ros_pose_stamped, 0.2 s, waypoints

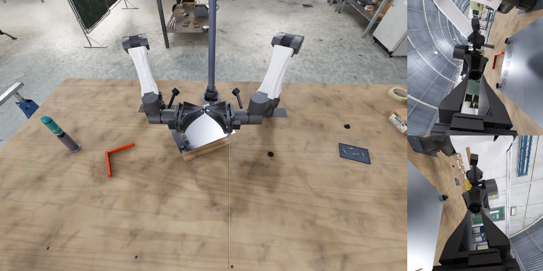R 273 -23 205, 0 100 0, 1 0 100, 22. L 271 6 206, 8 -100 0, 1 0 -100, 26. Camera 806 51 719, -62 -8 -78, -8 100 -4
right_pose: {position: {x: 0.2730, y: -0.0228, z: 0.2052}, orientation: {x: -0.003, y: -0.706, z: -0.708, w: 0.001}}
right_gripper: {position: 0.0224}
left_pose: {position: {x: 0.2710, y: 0.0063, z: 0.2057}, orientation: {x: -0.027, y: 0.706, z: -0.707, w: 0.032}}
left_gripper: {position: 0.0255}

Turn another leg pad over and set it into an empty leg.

right_pose: {position: {x: 0.2728, y: -0.0247, z: 0.2054}, orientation: {x: -0.001, y: -0.706, z: -0.708, w: 0.003}}
left_pose: {position: {x: 0.2712, y: 0.0086, z: 0.2057}, orientation: {x: -0.026, y: 0.706, z: -0.707, w: 0.030}}
left_gripper: {position: 0.0230}
